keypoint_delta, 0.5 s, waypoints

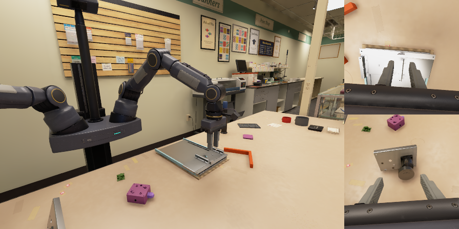R -389 284 238, 58 69 44, 61 0 -79, 75. L 163 290 603, -1 100 1, -77 0 -64, 30. Base. Camera 1163, -1 24 97, 100 4 0

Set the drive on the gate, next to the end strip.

R517553491496493508503493513 L500499501499501499500501499 B500500500
